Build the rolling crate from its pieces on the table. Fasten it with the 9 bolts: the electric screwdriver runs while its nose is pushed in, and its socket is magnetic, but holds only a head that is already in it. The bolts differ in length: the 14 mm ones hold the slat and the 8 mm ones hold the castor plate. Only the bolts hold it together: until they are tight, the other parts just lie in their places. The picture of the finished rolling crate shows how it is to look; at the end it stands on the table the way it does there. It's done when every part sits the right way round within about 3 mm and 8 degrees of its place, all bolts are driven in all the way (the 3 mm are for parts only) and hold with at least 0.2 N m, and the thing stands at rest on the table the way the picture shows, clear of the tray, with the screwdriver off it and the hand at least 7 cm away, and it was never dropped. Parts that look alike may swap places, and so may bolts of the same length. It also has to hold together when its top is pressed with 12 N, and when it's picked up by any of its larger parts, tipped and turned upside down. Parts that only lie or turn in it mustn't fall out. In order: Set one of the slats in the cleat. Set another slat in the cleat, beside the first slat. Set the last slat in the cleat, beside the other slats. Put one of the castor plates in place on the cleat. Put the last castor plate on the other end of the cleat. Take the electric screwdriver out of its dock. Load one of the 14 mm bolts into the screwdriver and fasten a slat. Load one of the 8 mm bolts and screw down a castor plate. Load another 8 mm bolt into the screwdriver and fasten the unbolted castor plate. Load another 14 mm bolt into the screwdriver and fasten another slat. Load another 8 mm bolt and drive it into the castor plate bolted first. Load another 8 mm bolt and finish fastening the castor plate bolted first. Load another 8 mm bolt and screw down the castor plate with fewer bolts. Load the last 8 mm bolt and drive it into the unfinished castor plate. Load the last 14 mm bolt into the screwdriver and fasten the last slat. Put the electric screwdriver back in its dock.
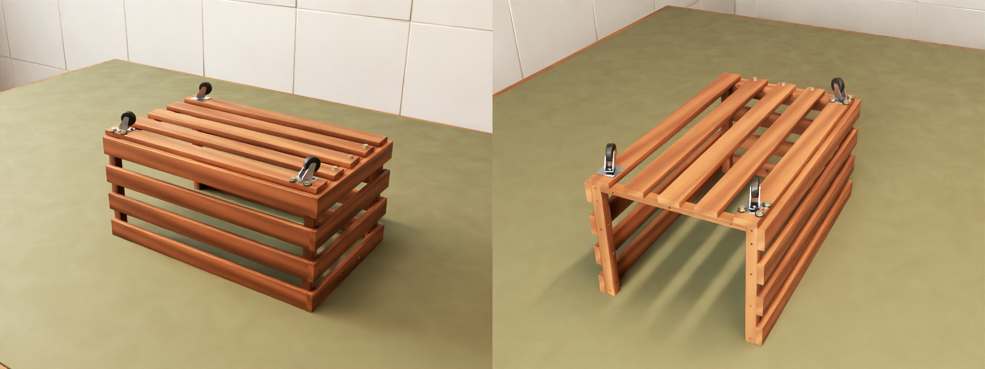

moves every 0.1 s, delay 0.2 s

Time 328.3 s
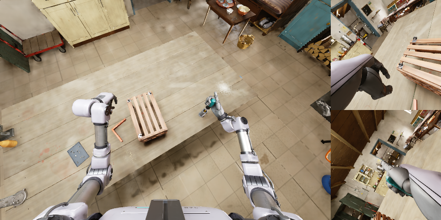C568 R564659328404483524523503597000t565596580i522549585m505545582r488545579l469556581e599642216 L422658323495600500488500401008t515470624i522437625m505456574r489460566l473462559e425649228 E500569

Rm500499495r500499497l500499499
Ri500498495r500499497l500499499
Rm500499495r500499497l500499499
Rr500499497l500499499
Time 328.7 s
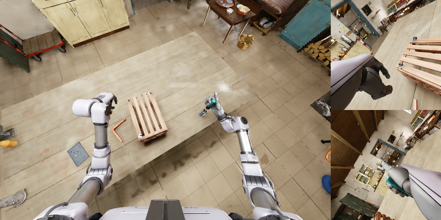C568 R564659328404482524523503597000t565596579i522547584m505543580r489544578l470555580e599642216 L422658323495600500488500401008t515470624i522437625m505456574r489460566l473462559e425649228 E500569

Ri500499495m500499495r500499496l500499499
Ri500499495
Rm500499495r500499496l500499499
Ri500499495m500500495
